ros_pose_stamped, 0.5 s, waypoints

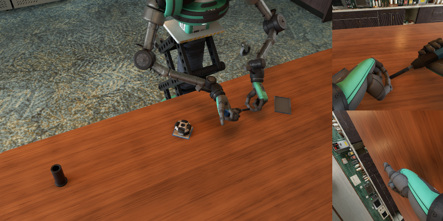R 575 -115 895, 87 28 42, 50 -34 -80, 0, tips 65 95 80, 22 43 76, 5 42 75, -11 39 72, -29 50 76. L 499 23 791, 11 -54 -84, -98 -20 0, 0, tips 18 -39 106, 19 -51 108, 7 -44 66, -10 -42 58, -21 -41 53. Base. Camera 1253 -804 1810, -63 32 -70, 44 90 2
right_pose: {position: {x: 0.5746, y: -0.1151, z: 0.8949}, orientation: {x: -0.501, y: 0.201, z: -0.647, w: 0.538}}
right_gripper: {position: 0.0000}
right_thumb: {thumb_x: 0.0651, thumb_y: 0.0951, thumb_z: 0.0797}
right_index: {index_x: 0.0218, index_y: 0.0426, index_z: 0.0755}
right_middle: {middle_x: 0.0051, middle_y: 0.0417, middle_z: 0.0748}
right_ring: {ring_x: -0.0115, ring_y: 0.0387, ring_z: 0.0723}
right_little: {little_x: -0.0290, little_y: 0.0504, little_z: 0.0764}
left_pose: {position: {x: 0.4993, y: 0.0228, z: 0.7910}, orientation: {x: 0.743, y: -0.606, z: 0.220, w: 0.182}}
left_gripper: {position: 0.0000}
left_thumb: {thumb_x: 0.0179, thumb_y: -0.0390, thumb_z: 0.1062}
left_index: {index_x: 0.0191, index_y: -0.0514, index_z: 0.1080}
left_middle: {middle_x: 0.0065, middle_y: -0.0439, middle_z: 0.0657}
left_ring: {ring_x: -0.0098, ring_y: -0.0419, ring_z: 0.0584}
left_little: {little_x: -0.0214, little_y: -0.0406, little_z: 0.0530}
base: {forward: 0.0000, left: 0.0000, turn_left: 0.000}

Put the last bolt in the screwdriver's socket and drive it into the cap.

right_pose: {position: {x: 0.5748, y: -0.1136, z: 0.8952}, orientation: {x: -0.503, y: 0.202, z: -0.644, w: 0.539}}
right_thumb: {thumb_x: 0.0640, thumb_y: 0.0957, thumb_z: 0.0796}
right_index: {index_x: 0.0220, index_y: 0.0430, index_z: 0.0728}
right_middle: {middle_x: 0.0051, middle_y: 0.0427, middle_z: 0.0708}
right_ring: {ring_x: -0.0118, ring_y: 0.0404, ring_z: 0.0699}
right_little: {little_x: -0.0290, little_y: 0.0505, little_z: 0.0755}
left_pose: {position: {x: 0.4986, y: 0.0234, z: 0.7897}, orientation: {x: 0.743, y: -0.606, z: 0.220, w: 0.182}}
left_thumb: {thumb_x: 0.0180, thumb_y: -0.0364, thumb_z: 0.1065}
left_index: {index_x: 0.0192, index_y: -0.0541, index_z: 0.1083}
left_middle: {middle_x: 0.0066, middle_y: -0.0444, middle_z: 0.0640}
left_ring: {ring_x: -0.0098, ring_y: -0.0419, ring_z: 0.0579}
left_little: {little_x: -0.0214, little_y: -0.0410, little_z: 0.0515}
